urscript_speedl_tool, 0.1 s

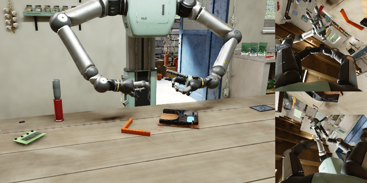R 47 290 1154, 92 15 35, -38 50 78, 31, tips 0 -25 129, 23 103 129, 0 24 131, -23 102 129. L 183 285 1190, -96 0 -28, 24 50 -83, 6, tips 0 14 129, 23 -77 145, 0 -10 131, -23 -87 141. Base. Camera 1211, 0 26 97, 100 0 0

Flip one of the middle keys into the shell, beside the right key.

speedl(in_tool([-0.005, -0.018, 0.101, 0.27, -0.09, -0.88]), a=5) # right
rq_move(192) # right
set_thumb([0.000, 0.000, 0.000]) # right
set_index([0.000, 0.000, 0.000]) # right
set_middle([0.000, 0.000, 0.000]) # right
set_ring([0.000, 0.000, 0.000]) # right
speedl(in_tool([0.000, 0.000, 0.000, 0.00, 0.00, 0.00]), a=5) # left
rq_move(255) # left
set_thumb([0.000, 0.000, 0.000]) # left
set_index([0.000, 0.000, 0.000]) # left
set_middle([0.000, 0.000, 0.000]) # left
set_ring([0.000, 0.000, 0.000]) # left
set_base([0.000, 0.000, 0.00])
